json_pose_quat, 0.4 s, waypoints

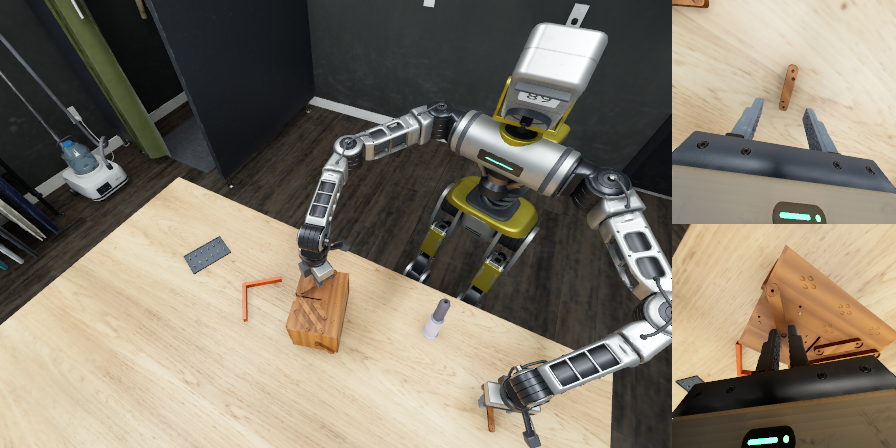R 585 -222 154, 0 0 -100, 22 97 0, 13. L 494 322 44, 0 0 -100, 55 -83 0, 56. Base. Camera 867 160 1000, -43 -45 -78, -69 72 -3
{"right": {"position": [0.585, -0.222, 0.154], "rotation": [0.000, -0.112, -0.994, 0.001], "gripper": 0.013}, "left": {"position": [0.494, 0.322, 0.044], "rotation": [0.001, 0.957, 0.289, -0.001], "gripper": 0.056}, "base": [0.000, 0.000, 0.000]}

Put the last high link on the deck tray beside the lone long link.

{"right": {"position": [0.585, -0.221, 0.146], "rotation": [-0.003, -0.112, -0.994, -0.001], "gripper": 0.000}}
